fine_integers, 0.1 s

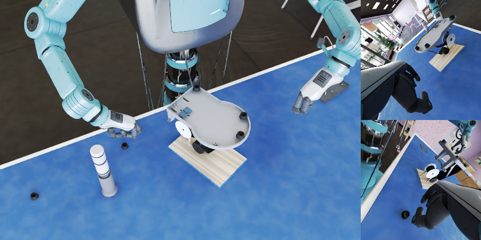R 288 -340 57, 0 0 -100, 38 92 0, 5, tips 17 33 103, 19 61 102, 6 44 71. L 519 140 199, 0 0 -100, -26 96 0, 21, tips 17 -22 106, 17 -72 108, 6 -43 74. Base. Camera 963 -477 980, -56 28 -78, 44 90 0
28777,-34027,5731,-6155,-30772,7,483,1737,3272,10253,1884,6128,10250,613,4381,7094,51895,14045,19888,-4163,31133,31,2073,1709,-2192,10643,1683,-7182,10806,640,-4347,7396,0,0,0

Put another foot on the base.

28373,-34391,4391,-5524,-30971,-8,2193,1627,2095,10683,1645,7214,10811,611,4388,7368,51817,15470,19199,-4068,31137,27,2043,1701,-2203,10649,1681,-7189,10801,642,-4348,7408,-2,1,0
